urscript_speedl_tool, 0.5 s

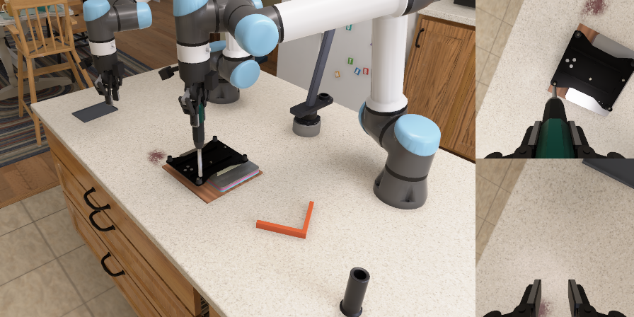R -407 589 1214, 0 100 0, 34 0 94, 30. L -96 491 910, 1 100 0, 39 -1 92, 28. Camera 761, 1 57 82, 100 -1 0

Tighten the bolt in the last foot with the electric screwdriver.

speedl(in_tool([0.000, 0.000, 0.000, 0.00, 0.00, 0.00]), a=5) # right
rq_move(166) # right
speedl(in_tool([-0.007, -0.003, 0.031, 0.00, 0.00, 0.00]), a=5) # left
rq_move(255) # left
